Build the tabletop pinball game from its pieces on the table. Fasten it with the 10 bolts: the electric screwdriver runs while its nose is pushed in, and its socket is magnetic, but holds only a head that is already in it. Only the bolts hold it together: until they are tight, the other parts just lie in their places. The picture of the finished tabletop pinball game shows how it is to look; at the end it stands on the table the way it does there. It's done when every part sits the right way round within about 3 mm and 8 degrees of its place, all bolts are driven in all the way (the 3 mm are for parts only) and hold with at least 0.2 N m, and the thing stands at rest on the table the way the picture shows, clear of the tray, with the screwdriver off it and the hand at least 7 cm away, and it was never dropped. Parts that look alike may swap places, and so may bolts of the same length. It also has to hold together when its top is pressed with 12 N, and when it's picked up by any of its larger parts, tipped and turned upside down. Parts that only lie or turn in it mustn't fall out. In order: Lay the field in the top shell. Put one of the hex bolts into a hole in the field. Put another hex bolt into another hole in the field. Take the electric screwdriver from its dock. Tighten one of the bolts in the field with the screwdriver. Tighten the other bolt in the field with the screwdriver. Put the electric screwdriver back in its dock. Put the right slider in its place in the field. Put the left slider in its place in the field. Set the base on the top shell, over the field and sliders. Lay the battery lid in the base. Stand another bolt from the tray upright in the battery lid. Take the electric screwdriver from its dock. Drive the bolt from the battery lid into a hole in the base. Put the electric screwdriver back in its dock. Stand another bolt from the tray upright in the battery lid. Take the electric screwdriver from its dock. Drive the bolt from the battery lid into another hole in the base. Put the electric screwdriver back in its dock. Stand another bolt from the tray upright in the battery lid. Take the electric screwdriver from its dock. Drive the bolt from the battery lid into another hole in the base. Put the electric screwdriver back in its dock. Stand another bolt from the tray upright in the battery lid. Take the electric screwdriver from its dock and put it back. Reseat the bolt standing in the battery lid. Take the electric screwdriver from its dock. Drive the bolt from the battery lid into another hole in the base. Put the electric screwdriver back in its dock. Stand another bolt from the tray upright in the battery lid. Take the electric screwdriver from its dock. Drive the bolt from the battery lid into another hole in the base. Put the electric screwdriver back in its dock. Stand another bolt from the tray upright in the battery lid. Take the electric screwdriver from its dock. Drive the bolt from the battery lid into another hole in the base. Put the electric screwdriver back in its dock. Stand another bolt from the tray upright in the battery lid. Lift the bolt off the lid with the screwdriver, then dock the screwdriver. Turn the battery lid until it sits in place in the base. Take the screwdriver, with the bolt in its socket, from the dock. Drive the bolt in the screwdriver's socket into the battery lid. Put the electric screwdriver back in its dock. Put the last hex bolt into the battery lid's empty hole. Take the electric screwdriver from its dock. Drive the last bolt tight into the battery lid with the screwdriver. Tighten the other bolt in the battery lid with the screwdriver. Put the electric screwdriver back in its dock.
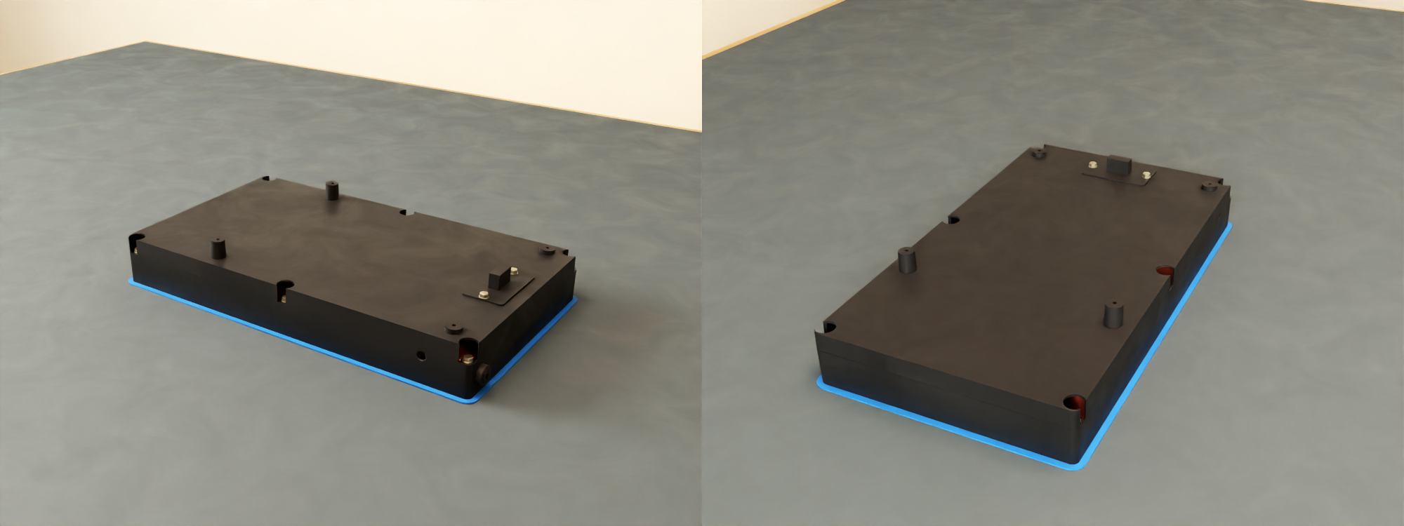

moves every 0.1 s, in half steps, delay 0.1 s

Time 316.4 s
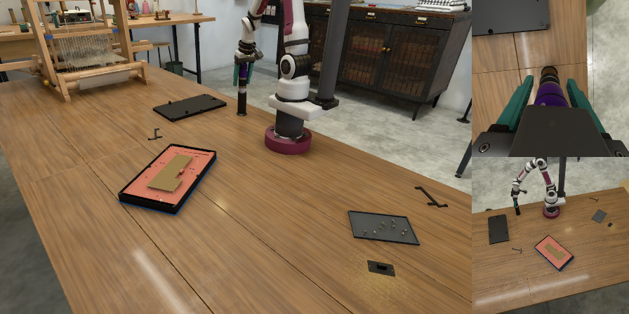C532 R513605568488598518587501550052

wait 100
R501498498
R506486492
R514472482
R523452469
R526440455498502499470
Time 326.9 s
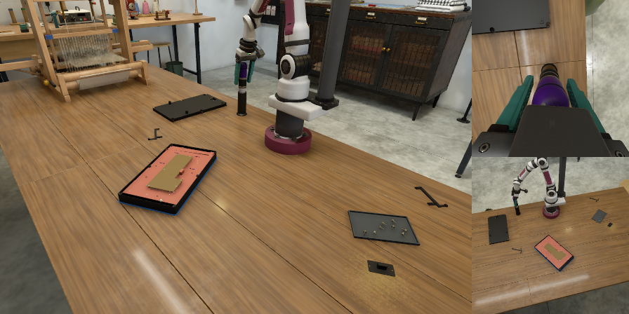C532 R514602566488598518587501550052

R510454440496504498500
R488480431494508499500
R459508432489510499500
R433530438487512498500
R421542444489512499500
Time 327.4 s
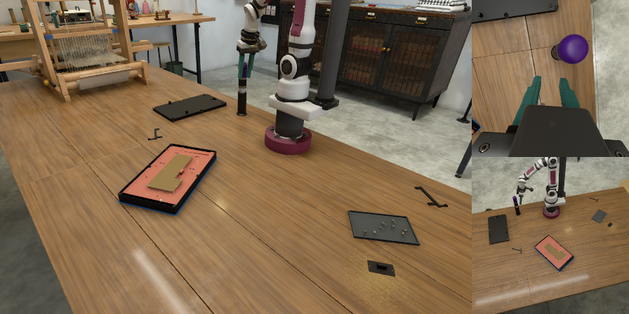C532 R513594551490598515589502545022

R417546446491512500500
R412544453491510500500
R408542460490510502500
R407540461492508503500
R406538463493508501500
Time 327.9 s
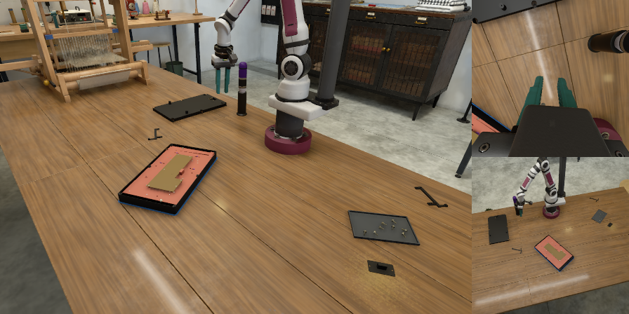C532 R491605537494599509594502534022

R406538465493506501500
R407538466493506501500
R406538468495506502500
R406540469495506502500
R405536471495504502500
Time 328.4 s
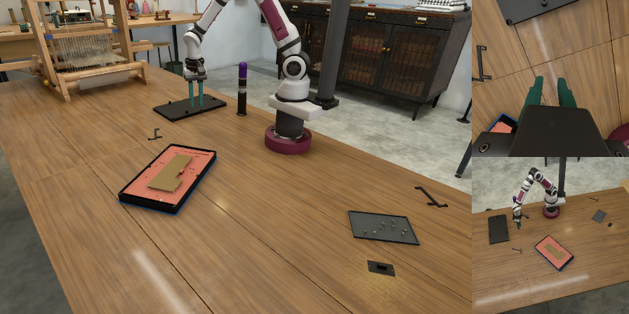C532 R466616528497600505596501528022

R401532469495504502500
R399528469496504500500
R399528469
R407534470496502503500
R419542474496502503500
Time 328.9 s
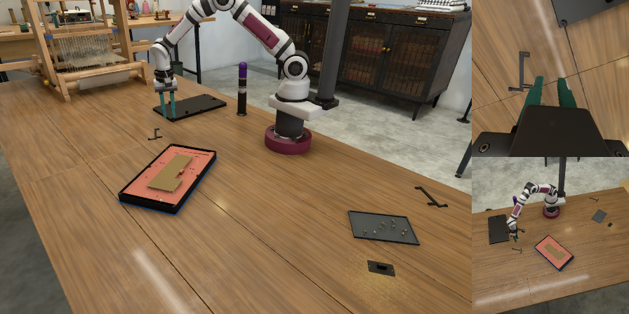C532 R439624520500600501597500524022

R447544484497502501500
R477538493
R493522496
R498508499
hold
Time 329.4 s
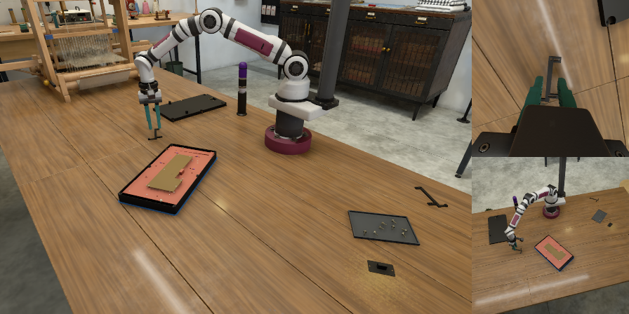C532 R428634516501600500597500523022

hold
hold
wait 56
R500502500
R500510496
R501516494
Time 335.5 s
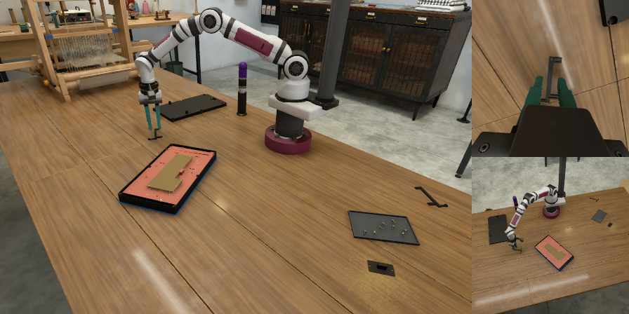C532 R428634516500600500597500523022

R501518494
R500520496
R499516497
R498510499
hold
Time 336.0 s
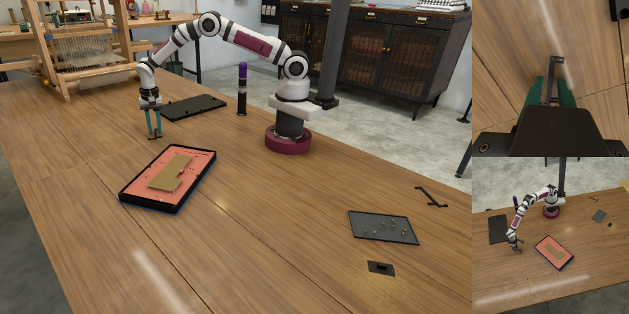C532 R428639515500600500597500523022

R500504500
hold
hold
R500504500500500500478
hold
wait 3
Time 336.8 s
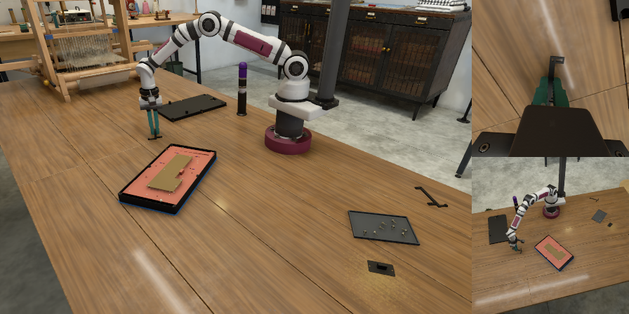C532 R428639515499600500597501523007

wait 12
R503492499
R504476497500498500500
R510468485500482500500
R522470466500462500500
R529474452500448500500
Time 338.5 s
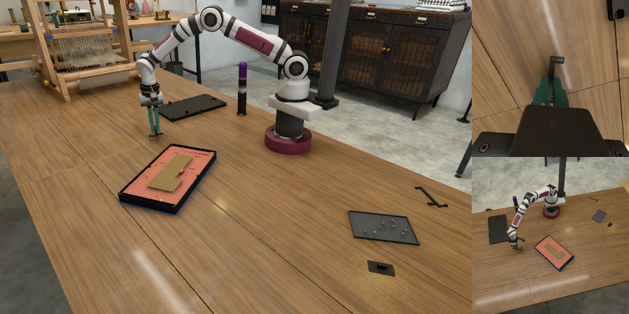C532 R429634513499600500595501532007

R535478444499440497500
R537484440499436497500
R539488441499436497500
R541488442501436498500
R540488444501434498500
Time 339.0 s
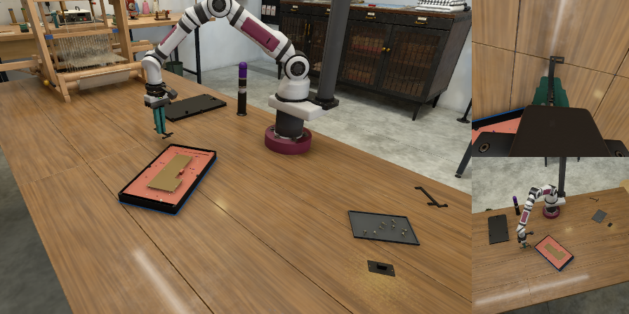C532 R439629498499600500562501579007

R539488446499434497500
R541488447499436497500
R540490449498436499500
R540492449498434499500
R543496448499434497500
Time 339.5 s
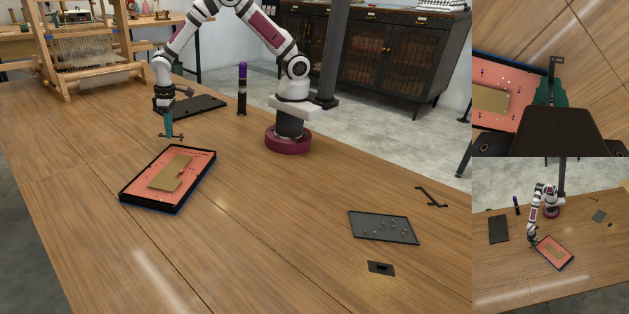C532 R449626484499600499505501600007

R545498447499436497500
R548500446499436497500
R548500446498436499500
R548498446498436499500
R547496448500434500500
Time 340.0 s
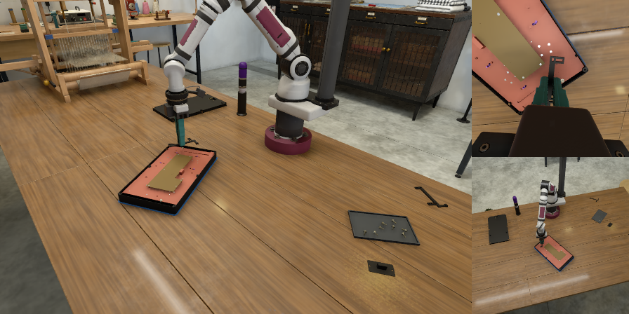C532 R461625469500600499447500585007

R548500450501434498500
R549504449499436497500
R547510452499442497500
R541514460498448499500
R524522474498466499500
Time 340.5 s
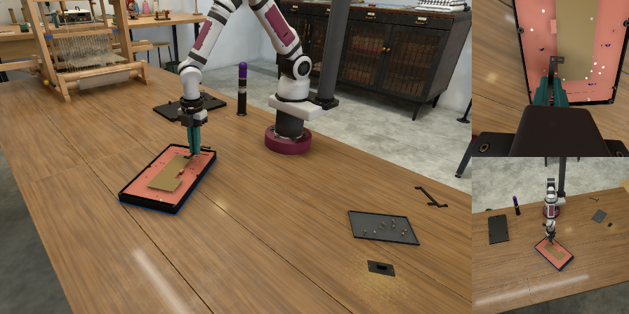C532 R473626456500600501409500542007

R510530489
R502522496
R500508500
hold
R500500500
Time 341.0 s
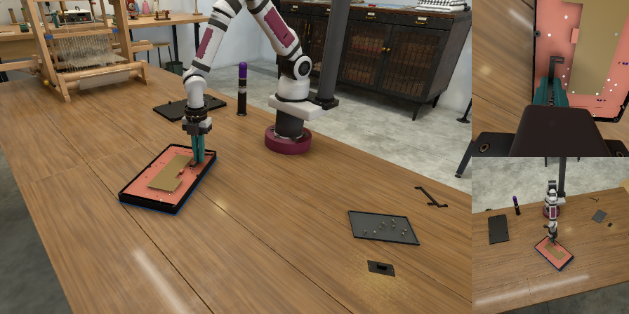C532 R475631453501600500405501532007

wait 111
R498502499500498500500
R498504499
R500506500
R500506500
R499506502
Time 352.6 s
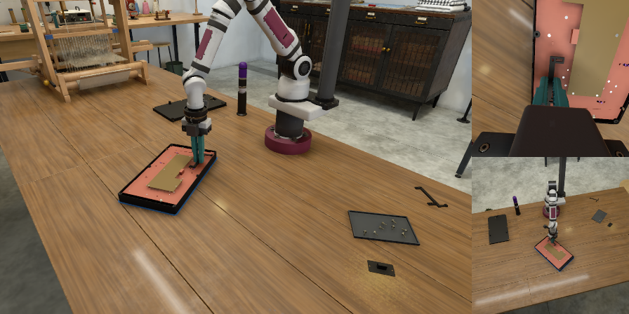C532 R475632453501600500405501531007

R499506502
hold
R500502500500498500500
hold
R499504497
